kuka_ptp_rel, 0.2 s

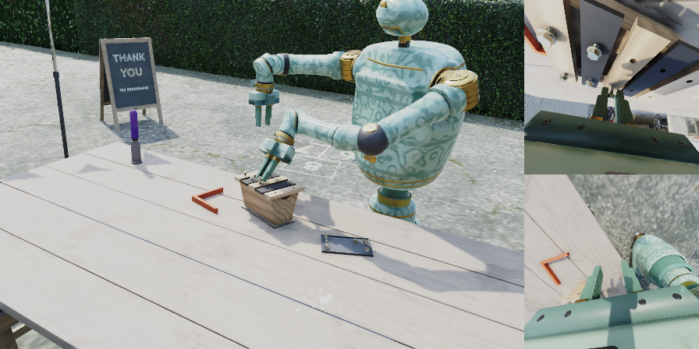R joints 84 66 -74 118 127 -118 -8, 419 -309 236, 0 0 -100, -99 -17 0, 34. L joints 72 -2 -84 78 60 -113 129, 567 -37 144, 63 17 -76, -26 96 0, 14. Torso joints 324. Base. Camera 1235 1123 692, -46 -80 -38, -87 48 4

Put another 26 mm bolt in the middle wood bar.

L: PTP_REL {A1 -0.28, A2 0.01, A3 -0.23, A4 -0.39, A5 -0.60, A6 0.73, A7 -0.29}
L: GRIP(0.4)
